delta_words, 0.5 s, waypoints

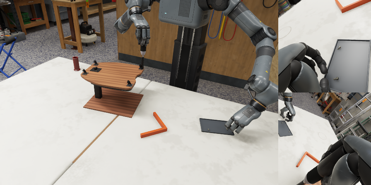R 26 313 958, 0 99 -12, 36 -11 -93, 13, tips 6 32 121, 25 64 124, 6 58 123, -14 43 57. L 446 612 675, -4 97 22, 83 -9 56, 0, tips 17 -34 107, 25 -58 109, 6 -44 75, -13 -41 67. Base. Camera 1406, 1 54 84, 100 -2 0

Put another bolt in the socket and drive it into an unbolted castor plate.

R down 14 close 13t511530488i499481492m500490495r500499500 L right 0 close 1t500500500i500501500m500500499r500500500 B500500500
